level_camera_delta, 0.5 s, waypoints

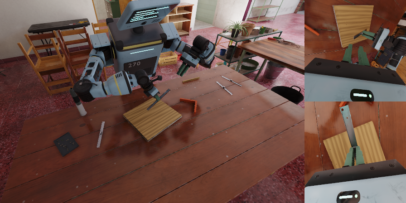R 19 612 731, 43 89 18, 52 -7 -85, 7. L 165 476 805, -52 82 -23, -75 -57 -33, 19. Base. Camera 766, -2 66 75, 100 3 0

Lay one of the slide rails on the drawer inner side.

R460525501470440507493 L500500500500500500500 B500500500
